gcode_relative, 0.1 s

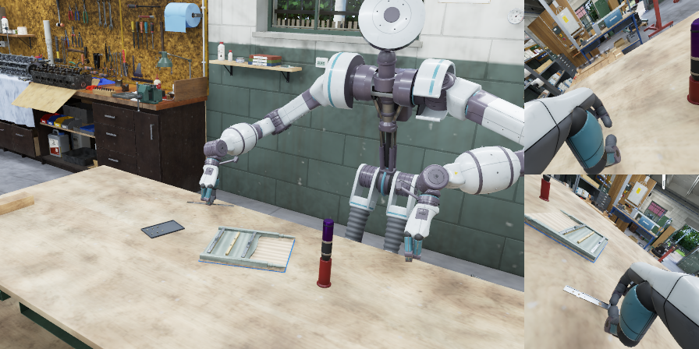R 466 -586 803, 6 3 -100, 95 31 7, 0, tips 24 45 133, 28 68 136, 8 56 78. L 599 329 905, 0 0 -100, -98 -18 0, 7, tips 24 -38 133, 27 -78 135, 9 -54 93. Base. Camera 1919 647 1608, -79 -52 -33, -56 83 3

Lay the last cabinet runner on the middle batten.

T1 G91 G1 X10.1 Y14.6 Z1.7 A-0.3 B-0.3 C-5.1 S0.1
T2 G91 G1 X0.0 Y0.0 Z0.0 A0.0 B0.0 C0.0 S7.2
